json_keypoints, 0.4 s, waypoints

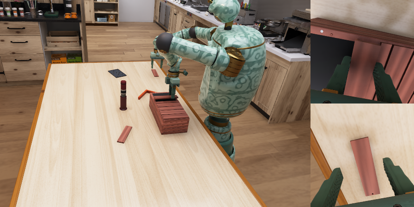R 475 -539 837, 0 0 -100, 95 31 0, 65. L 319 24 889, -4 11 -99, -35 93 11, 37. Base. Camera 312 1309 1575, 7 -86 -51, -99 -12 7
{"right": {"points": [474.5, -539.2, 956.7, 434.2, -552.6, 836.8, 514.8, -526.0, 836.7]}, "left": {"points": [323.1, 11.1, 1008.5, 308.5, 50.1, 892.4, 328.6, -2.5, 886.1]}, "base": [0.0, 0.0, 0.000]}

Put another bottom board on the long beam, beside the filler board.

{"right": {"points": [474.5, -539.1, 956.9, 434.2, -552.4, 836.9, 514.9, -525.8, 836.9]}, "left": {"points": [322.4, 12.4, 1006.1, 308.2, 49.2, 889.6, 327.2, -1.0, 884.0]}}
